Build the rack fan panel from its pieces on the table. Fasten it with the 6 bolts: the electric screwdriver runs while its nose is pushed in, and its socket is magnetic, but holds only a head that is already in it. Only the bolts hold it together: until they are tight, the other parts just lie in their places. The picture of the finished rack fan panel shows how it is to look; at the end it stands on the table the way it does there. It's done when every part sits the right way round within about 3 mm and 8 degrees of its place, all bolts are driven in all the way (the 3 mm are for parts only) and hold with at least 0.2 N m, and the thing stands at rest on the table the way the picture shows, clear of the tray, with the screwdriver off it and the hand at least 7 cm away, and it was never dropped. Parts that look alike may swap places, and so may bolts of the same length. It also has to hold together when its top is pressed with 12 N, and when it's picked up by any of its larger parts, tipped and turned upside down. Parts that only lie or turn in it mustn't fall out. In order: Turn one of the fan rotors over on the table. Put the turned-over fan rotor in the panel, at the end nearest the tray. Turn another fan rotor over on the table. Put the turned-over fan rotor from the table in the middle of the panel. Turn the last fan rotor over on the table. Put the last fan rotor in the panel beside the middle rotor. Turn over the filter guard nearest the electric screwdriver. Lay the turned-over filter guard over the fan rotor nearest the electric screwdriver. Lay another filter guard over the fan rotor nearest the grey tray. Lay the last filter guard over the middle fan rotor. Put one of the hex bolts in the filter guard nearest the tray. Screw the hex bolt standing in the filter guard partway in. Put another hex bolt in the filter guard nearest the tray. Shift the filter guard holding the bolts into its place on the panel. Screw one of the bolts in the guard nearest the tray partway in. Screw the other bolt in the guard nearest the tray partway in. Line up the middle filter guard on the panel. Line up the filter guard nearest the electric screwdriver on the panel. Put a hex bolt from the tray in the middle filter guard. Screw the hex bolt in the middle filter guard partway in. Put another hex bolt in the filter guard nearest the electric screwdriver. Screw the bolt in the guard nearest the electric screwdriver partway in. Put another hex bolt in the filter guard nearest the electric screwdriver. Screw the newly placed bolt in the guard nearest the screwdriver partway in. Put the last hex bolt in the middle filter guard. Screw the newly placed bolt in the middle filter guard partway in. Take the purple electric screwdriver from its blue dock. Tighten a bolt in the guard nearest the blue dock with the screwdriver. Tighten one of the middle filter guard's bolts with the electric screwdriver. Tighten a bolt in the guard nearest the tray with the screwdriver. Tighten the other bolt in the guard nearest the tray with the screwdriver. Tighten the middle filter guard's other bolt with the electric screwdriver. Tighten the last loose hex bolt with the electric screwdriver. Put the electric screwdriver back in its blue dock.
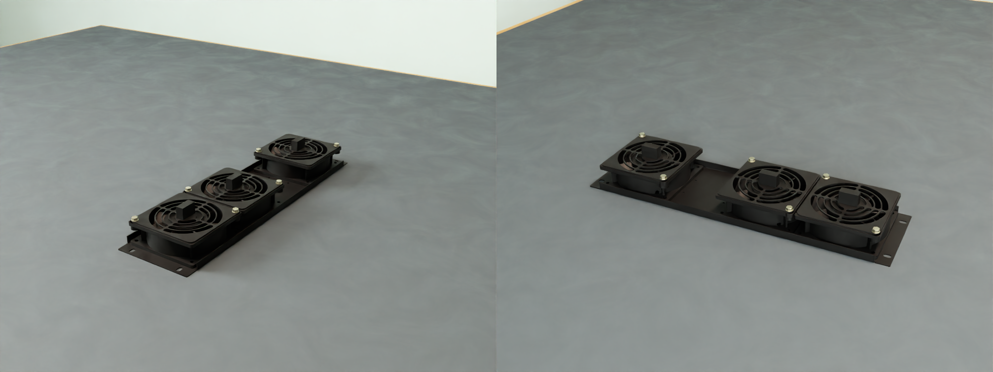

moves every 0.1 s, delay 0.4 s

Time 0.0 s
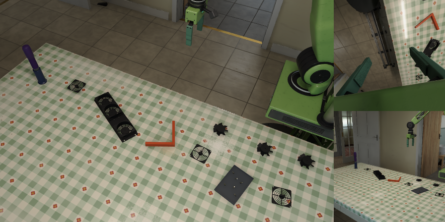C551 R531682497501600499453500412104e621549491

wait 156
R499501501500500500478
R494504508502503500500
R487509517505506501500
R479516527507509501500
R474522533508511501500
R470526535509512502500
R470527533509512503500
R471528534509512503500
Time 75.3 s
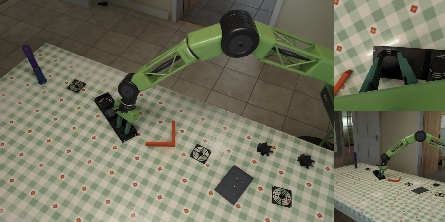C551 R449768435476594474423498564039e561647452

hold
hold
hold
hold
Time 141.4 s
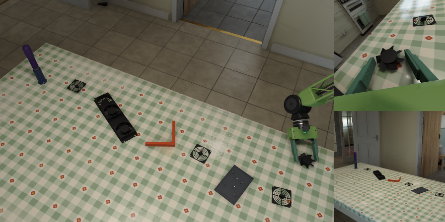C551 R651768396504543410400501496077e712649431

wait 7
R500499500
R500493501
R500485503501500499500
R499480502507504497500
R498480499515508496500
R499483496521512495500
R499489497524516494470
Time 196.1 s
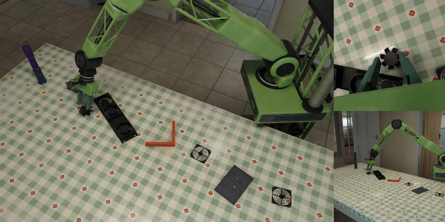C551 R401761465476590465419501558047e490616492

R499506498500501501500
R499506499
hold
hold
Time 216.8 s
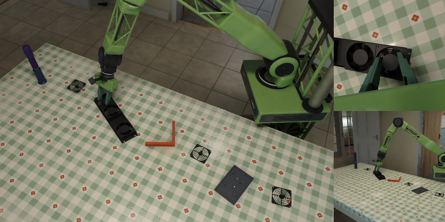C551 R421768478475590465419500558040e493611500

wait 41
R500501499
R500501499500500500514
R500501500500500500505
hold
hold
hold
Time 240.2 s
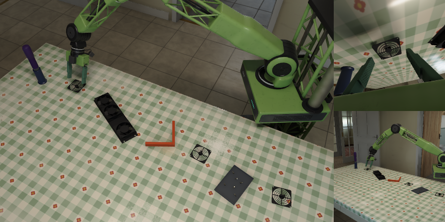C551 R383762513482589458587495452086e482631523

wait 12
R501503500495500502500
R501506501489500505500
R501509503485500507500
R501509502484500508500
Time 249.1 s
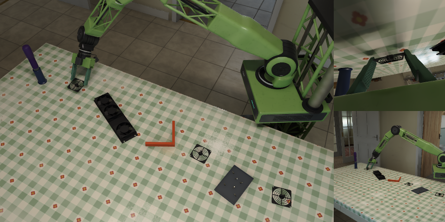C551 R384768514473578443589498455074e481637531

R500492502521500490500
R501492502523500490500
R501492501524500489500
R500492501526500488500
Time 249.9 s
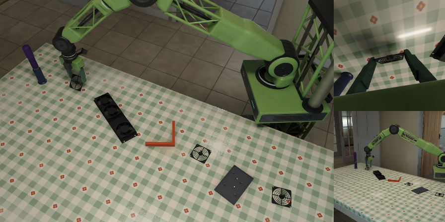C551 R385761515503600503589498454074e480633509

R501496502533500485500
R502498502532500485507
R502501501530500486500
R502502501526500488500
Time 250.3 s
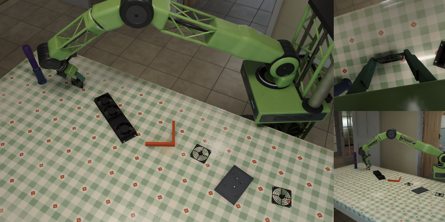C551 R385757515524586544589499454074e473646493

R500504500522500489500
R499505498517500491500
R498505493511500495500
R497505490
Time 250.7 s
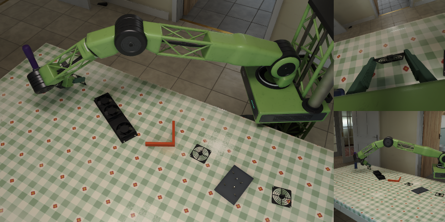C551 R385757516538554575589501454074e466669481

R496508490500499500500
R495510490495500502500
R494511490490500504500
R494511491486500506500
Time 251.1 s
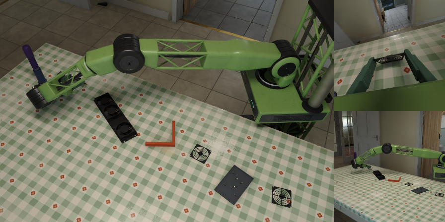C551 R385758514543534584589501454074e462687475

R495511492482500508500
R496509492479500510500
R497508493478500511500
R497506494478500511500
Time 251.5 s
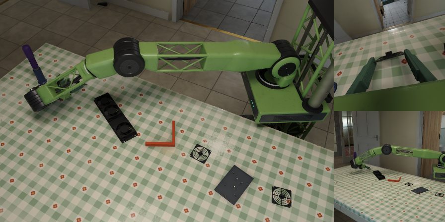C551 R382762509541542581589501455075e462690473

R497506494477500510500
R497506495477500510500
R498505496478500510500
R498504496478500510500
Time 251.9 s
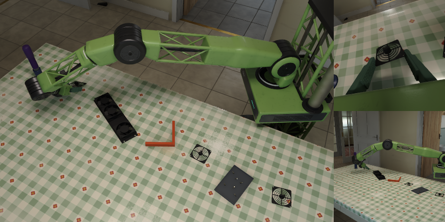C551 R381766507533568565589501454074e464676477

R498504496478500510500
R498505497478500510500
R499505496479500510500
R499505497481500509500
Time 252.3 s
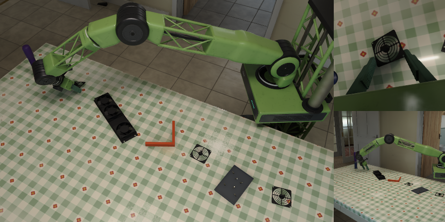C551 R380769505521589540589500454073e468660485

R500499501503500498500
hold
hold
hold
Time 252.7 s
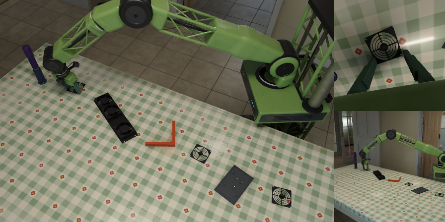C551 R379771503507599511589499454071e472647495

hold
hold
hold
hold
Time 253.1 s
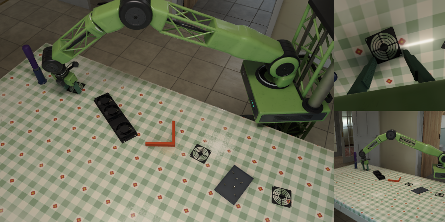C551 R379770505510598517589499454071e472648495

hold
hold
hold
hold
hold
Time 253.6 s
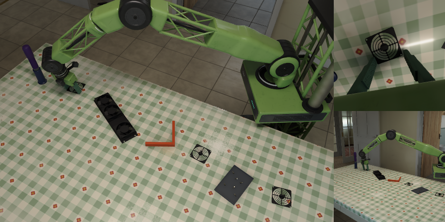C551 R379770504510598517589499454071e472648495

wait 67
R500496500
R501488501
R501482504502497500500
R502482510504493499500
R502489512505491498461
R502495511504492498500
R501498506503495499500
hold
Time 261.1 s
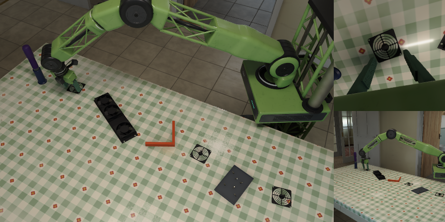C551 R379767504510598518589499455071e473645495

hold
hold
hold
hold
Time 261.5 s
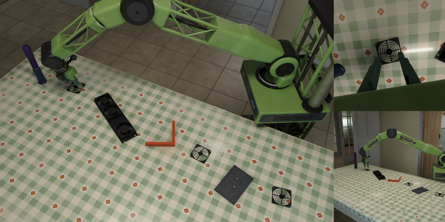C551 R380763509510596525594499466037e474643495

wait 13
R501505502
R503514507
R503520509
R501519507
R500515504
R500512502
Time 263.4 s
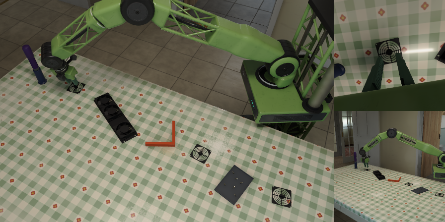C551 R380763509510596525594500466032e474644495

R500509501
hold
hold
R500501500500500500490
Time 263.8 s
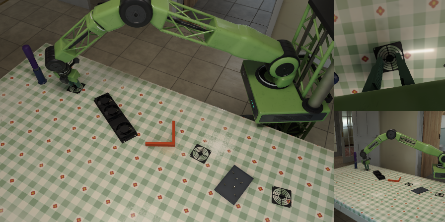C551 R381771512510596525594499466032e472647496

R500501500500500500490
R500501500500500500490
R500500500500500500479
R500500500
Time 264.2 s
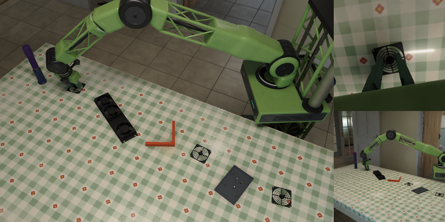C551 R381773512510596525594499466032e472649497

hold
hold
hold
hold
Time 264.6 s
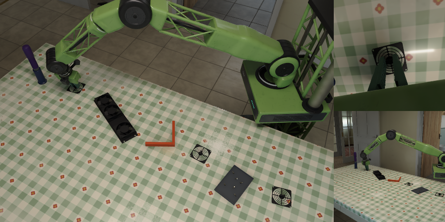C551 R381773512510596525594499466018e472649497

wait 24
R499494500
R499484499499502501500
R502479496498509503500
R508480493497520506500
R511486491496528508500
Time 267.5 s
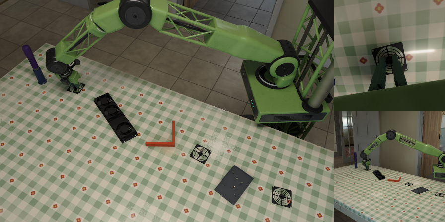C551 R381773512510596525594499466016e472649497

R512487491496531509500
R514489490495532508500
R514490489494533507500
R514491490494534506500
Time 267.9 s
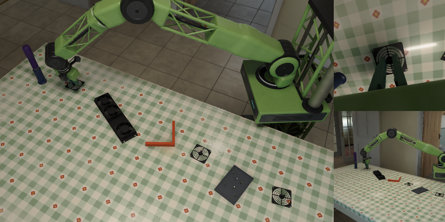C551 R382766511509597522588503452017e475642497

R513493490495533506500
R513494489495533505500
R513493489494533505500
R513494490494534504500
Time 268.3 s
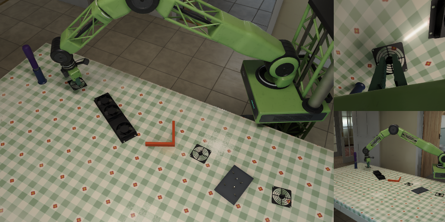C551 R389761506504599512555508417016e480632498

R513494491494534503500
R512495491494533503500
R513496491494533502500
R513496490494534502500
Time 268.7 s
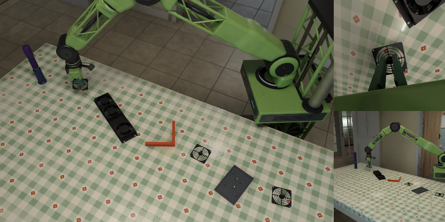C551 R395758502500600504508504400017e485624498

R512497489494534501500
R512497490493533501500
R512498491493533501500
R513499491493534500500
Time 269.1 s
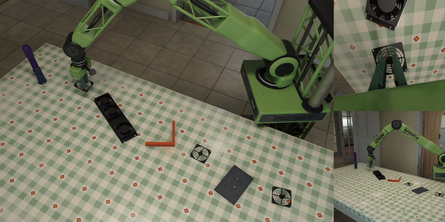C551 R400756497495600496458495409016e489617498

R513501491493533499500
R513501492493533499500
R513500492493533499500
R513501491493533499500
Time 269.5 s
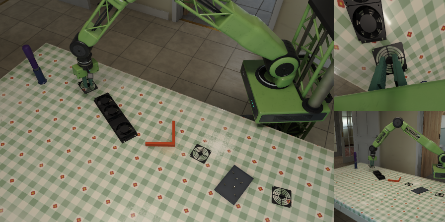C551 R406755492490599491420486442016e493612498

R513502491493533498500
R513503491493534498500
R512502491493534498500
R512503491493533498500
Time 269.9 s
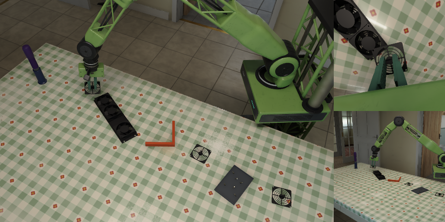C551 R411755488485598487402484489016e496608497

R512504491493532497500
R511505491494530497500
R510505492495527498500
R508504494496520498500
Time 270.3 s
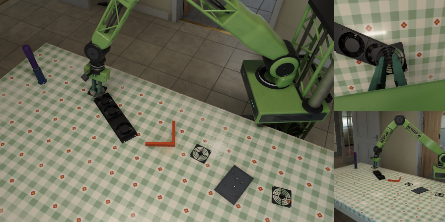C551 R416756484481597485409488540016e499605495

R506503497497513499500
R503501499498507500500
hold
hold
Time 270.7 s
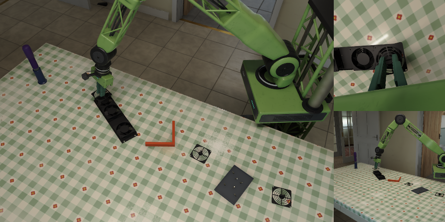C551 R420758480477596486436496576016e500603493

hold
hold
hold
hold
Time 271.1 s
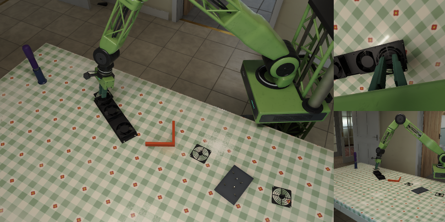C551 R422759479476596486446499584016e500603492

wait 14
R500501500
R500507500
R499515500500501499500
R499518500
R500515501
R500509501
R500507501
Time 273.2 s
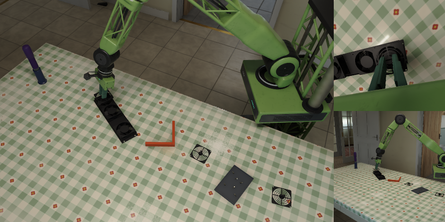C551 R422760479476596486446499584016e500604492

R500505500
R500503500
hold
hold
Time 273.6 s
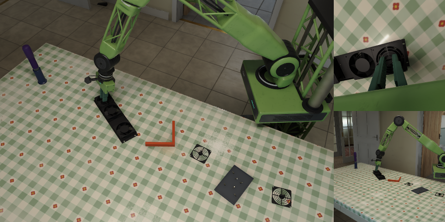C551 R421766479477596486446499584016e496608492

hold
R500501500500500500514
R500501500500500500507
hold
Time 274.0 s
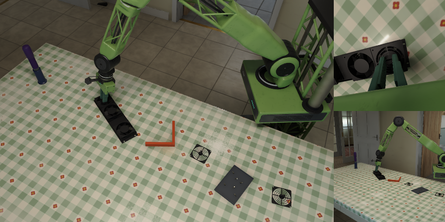C551 R421767479477596486447499584016e496609492

hold
hold
hold
hold
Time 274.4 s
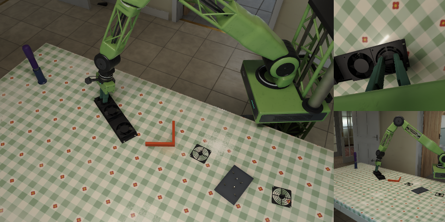C551 R421767480477596486447499585023e496609492

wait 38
R500498500
R499490499
R501483498501497500500
R508480497502491500500
R516483494503484499500
R525487491504475499500
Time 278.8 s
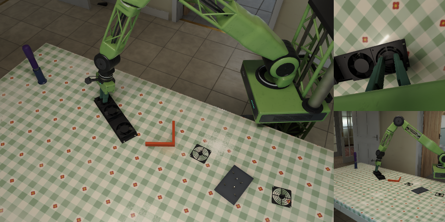C551 R421766480477596486446499584024e496608492

R531492489504469498508
R535494489504467498500
R535496489503467498500
R536498488502467498500
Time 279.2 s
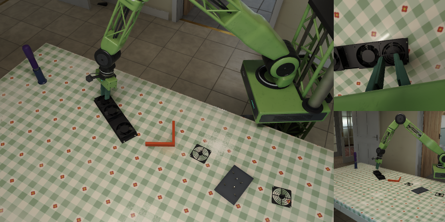C551 R426759477480597486432497574024e501603491

R535500490501467498500
R535502491501466497500
R534503492500466497500
R534504490499467497500
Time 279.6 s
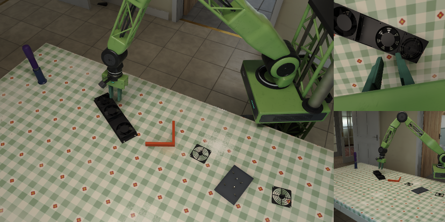C551 R441756472490598483406496533032e506597489

R535505490498467497500
R535506490498467497500
R533507491497469497500
R528507491497473497500
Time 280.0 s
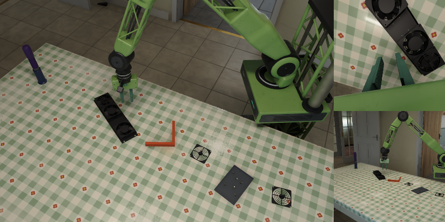C551 R456757469502598482401499483032e509594486

R522507493497479497500
R515505495498485498500
R509504497499491498500
hold
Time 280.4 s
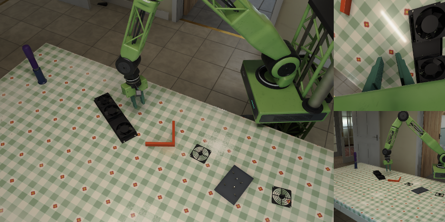C551 R471760465514597482420500440032e509594483

hold
hold
hold
hold
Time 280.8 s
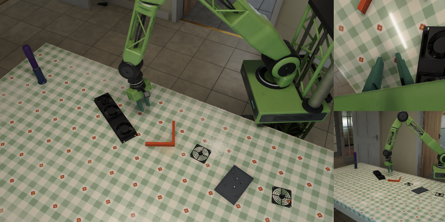C551 R477761463520596483433501426032e508596480

hold
B495503502
B485509507
B472515512
B462522517
B455528520
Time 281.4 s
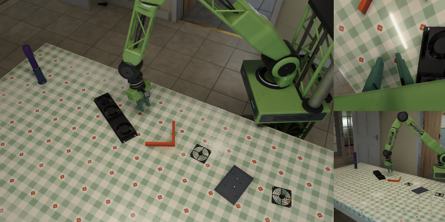C551 R477762463521596483433501426032e508596480

B449531522
B447533523
B448535524
B451534523
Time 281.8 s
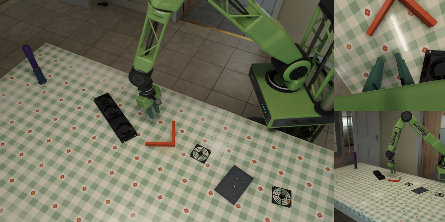C551 R488762452521596483435501424032e519596470

B457531521
R500500501499500500500 B465526517
B474519513
B485512507
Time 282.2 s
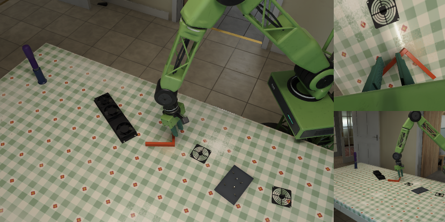C551 R518762425523596485442501419032e545596448

hold
hold
hold
hold
